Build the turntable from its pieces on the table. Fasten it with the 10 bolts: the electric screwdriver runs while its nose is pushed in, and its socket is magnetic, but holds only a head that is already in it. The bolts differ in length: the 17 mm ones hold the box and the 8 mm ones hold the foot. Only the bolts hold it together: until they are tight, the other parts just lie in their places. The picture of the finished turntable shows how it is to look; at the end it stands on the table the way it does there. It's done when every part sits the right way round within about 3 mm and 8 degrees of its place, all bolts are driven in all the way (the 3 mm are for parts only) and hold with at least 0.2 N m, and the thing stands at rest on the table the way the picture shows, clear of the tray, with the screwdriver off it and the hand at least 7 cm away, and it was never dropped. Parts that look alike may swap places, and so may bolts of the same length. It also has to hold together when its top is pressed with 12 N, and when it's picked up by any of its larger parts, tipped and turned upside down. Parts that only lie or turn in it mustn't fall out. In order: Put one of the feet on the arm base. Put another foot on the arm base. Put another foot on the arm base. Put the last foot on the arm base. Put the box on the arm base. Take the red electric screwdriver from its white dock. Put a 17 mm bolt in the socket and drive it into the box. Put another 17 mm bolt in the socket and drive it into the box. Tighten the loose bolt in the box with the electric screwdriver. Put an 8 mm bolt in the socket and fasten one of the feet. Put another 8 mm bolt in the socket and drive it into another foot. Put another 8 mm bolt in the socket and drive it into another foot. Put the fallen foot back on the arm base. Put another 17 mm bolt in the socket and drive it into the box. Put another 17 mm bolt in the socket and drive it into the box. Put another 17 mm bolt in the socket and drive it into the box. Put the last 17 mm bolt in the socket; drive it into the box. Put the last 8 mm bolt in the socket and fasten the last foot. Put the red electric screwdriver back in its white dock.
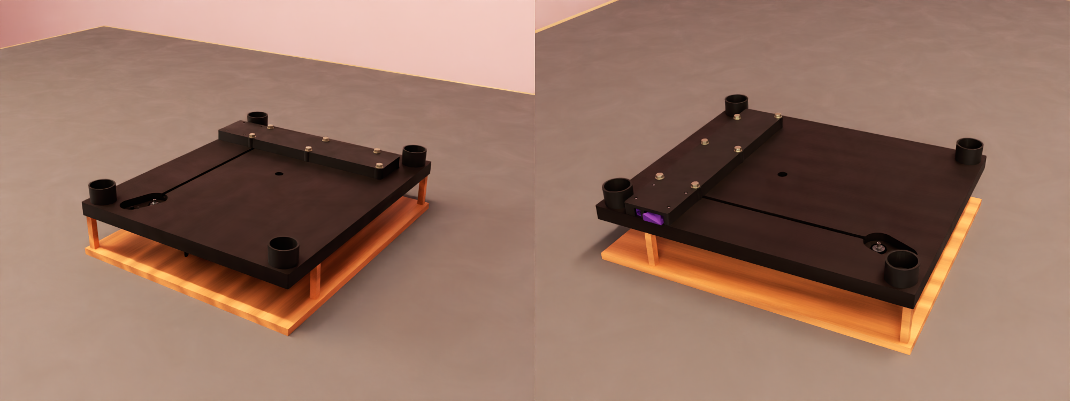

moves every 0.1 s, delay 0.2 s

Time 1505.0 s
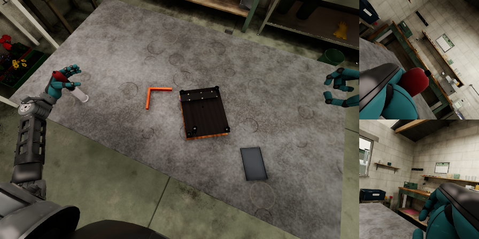C569 R607597312442571540490445583007t518531607i518563608m506543574r490540566e623592187 L384640357593499536536502407090t518506625i521402627m504401626r488402624e381631234

hold
hold
L500500500t500497501i500502501m500503500r500503500
L495500498
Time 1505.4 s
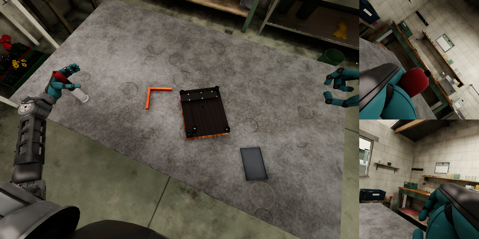C569 R607597312442571540490445583007t518531607i518563608m506543574r490540566e623592187 L384640357593499536536501407096t515512623i521396625m504394625r488394622e381631234

L489500495t500498501i500501500m500502500r500502500
L480501490i500499500e494494497
L472501487t500501500i500498499m500499500r500499500
L469501487
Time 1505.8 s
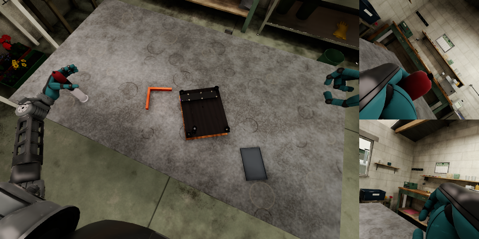C569 R607597312442571540490445583007t518531607i518563608m506543574r490540566e623592187 L381640355593499536536501407096t515509624i521398625m504397625r488397622e381631234

L469502489500500499500t500502499i500498499m500498500r500498500
L469502489t500501500
L469501489t500501500m500498500r500498500
L469502489i500499500
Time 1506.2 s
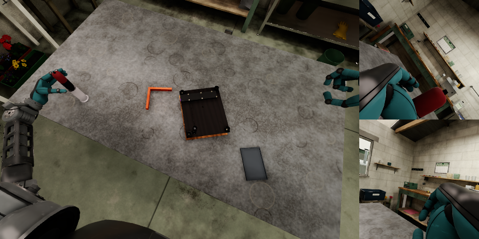C569 R607597312442571540490445583007t518531607i518563608m506543574r490540566e623592187 L367641350593498536536501407096t515511623i521396624m504395625r488395622e377628234

L469502489t500501500r500499500
L473501490
L479499492
L489500496
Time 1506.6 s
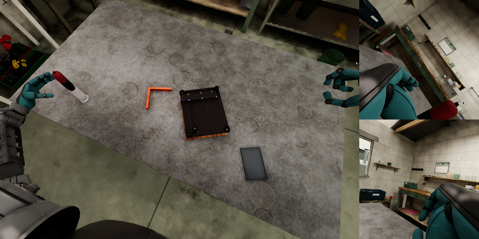C569 R607597312442571540490445583007t518531607i518563608m506543574r490540566e623592187 L354642345593498536536501407096t515512623i521394624m504394625r488393622e374625238

hold
L500500500
hold
hold
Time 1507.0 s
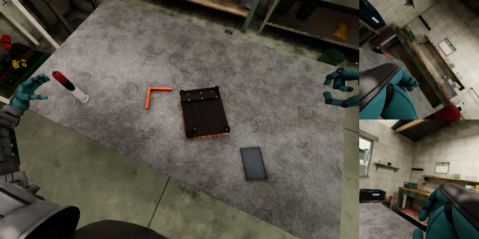C569 R607597312442571540490445583007t518531607i518563608m506543574r490540566e623592187 L350642343593498536536501407096t515512623i521394624m504394625r488393622e372623240

hold
hold
hold
hold
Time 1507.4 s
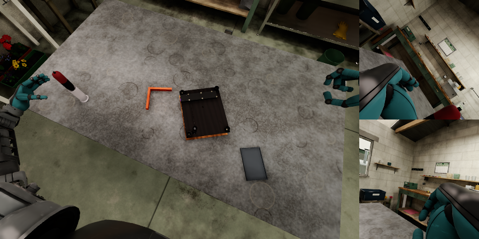C569 R607597312442571540490445583007t518531607i518563608m506543574r490540566e623592187 L350642343593498536536501407096t515512623i521394624m504394625r488393622e372623240

hold
hold
hold
hold
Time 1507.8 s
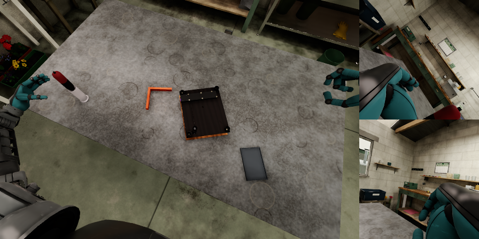C569 R607597312442571540490445583007t518531607i518563608m506543574r490540566e623592187 L350642343593498536536501407096t515512623i521394624m504394625r488393622e372623240

done
